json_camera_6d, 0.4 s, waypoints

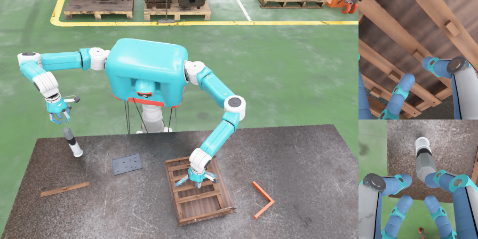R -532 -5 1073, -5 65 75, -53 62 -57, 26, tips 0 -20 123, 20 0 123, 0 20 123, -20 0 123. L 77 291 1101, -3 62 78, 24 77 -60, 17, tips 0 15 123, 94 0 111, 0 -15 123, -91 0 113. Base. Camera 1105, 4 -65 -76
{"right": {"position": [-0.532, -0.005, 1.073], "rotation": [0.846, 0.428, -0.318, -0.531, 0.623, -0.574], "gripper": 0.026, "thumb": [0.000, -0.020, 0.123], "index": [0.020, 0.000, 0.123], "middle": [0.000, 0.020, 0.123], "ring": [-0.020, 0.000, 0.123]}, "left": {"position": [0.077, 0.291, 1.101], "rotation": [0.971, -0.165, 0.172, 0.237, 0.766, -0.598], "gripper": 0.017, "thumb": [0.000, 0.015, 0.123], "index": [0.094, 0.000, 0.111], "middle": [0.000, -0.015, 0.123], "ring": [-0.091, 0.000, 0.113]}, "base": [0.000, 0.000, 0.000]}

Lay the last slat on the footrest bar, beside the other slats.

{"right": {"position": [-0.532, -0.005, 1.073], "rotation": [0.846, 0.428, -0.318, -0.531, 0.624, -0.573], "gripper": 0.027, "thumb": [0.000, -0.020, 0.123], "index": [0.020, 0.000, 0.123], "middle": [0.000, 0.020, 0.123], "ring": [-0.020, 0.000, 0.123]}, "left": {"position": [0.077, 0.284, 1.094], "rotation": [0.975, -0.153, 0.161, 0.220, 0.769, -0.600], "gripper": 0.017, "thumb": [0.000, 0.015, 0.123], "index": [0.097, 0.000, 0.108], "middle": [0.000, -0.015, 0.123], "ring": [-0.096, 0.000, 0.109]}, "base": [0.000, 0.000, 0.000]}
